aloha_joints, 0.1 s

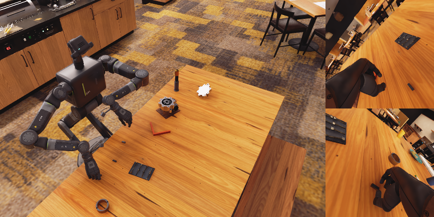R joints 42 71 -66 112 27 -64 83, 436 -390 13, 0 0 -100, 89 -46 0, 11, tips 17 29 106, 18 66 108, 7 43 74, -10 40 66, -21 39 60. L joints 89 7 -95 111 49 -105 105, 408 -38 158, 3 11 -99, -99 -12 -4, 9, tips 15 -30 124, 15 -64 126, 6 -44 74, -10 -40 66, -21 -39 60. Torso joints 277. Base. Camera 1280 -867 1383, -42 61 -67, 84 55 -2
[1.549, 0.119, -1.653, 1.934, 0.847, -1.838, 1.837, 0.10, 0.015, -0.030, 0.124, 0.015, -0.064, 0.126, 0.006, -0.044, 0.074, -0.010, -0.040, 0.066, -0.021, -0.039, 0.060, 0.738, 1.248, -1.159, 1.958, 0.478, -1.111, 1.450, 0.11, 0.017, 0.029, 0.106, 0.018, 0.066, 0.108, 0.007, 0.043, 0.074, -0.010, 0.040, 0.066, -0.021, 0.039, 0.060, 0.277, 0.000, 0.000, 0.000]

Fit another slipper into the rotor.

[1.549, 0.119, -1.653, 1.934, 0.847, -1.838, 1.837, 0.10, 0.015, -0.030, 0.124, 0.015, -0.064, 0.125, 0.006, -0.044, 0.073, -0.010, -0.040, 0.066, -0.021, -0.039, 0.059, 0.721, 1.234, -1.165, 1.941, 0.453, -1.097, 1.464, 0.11, 0.017, 0.029, 0.106, 0.018, 0.066, 0.108, 0.007, 0.043, 0.074, -0.010, 0.041, 0.065, -0.021, 0.039, 0.060, 0.277, 0.000, 0.000, 0.000]
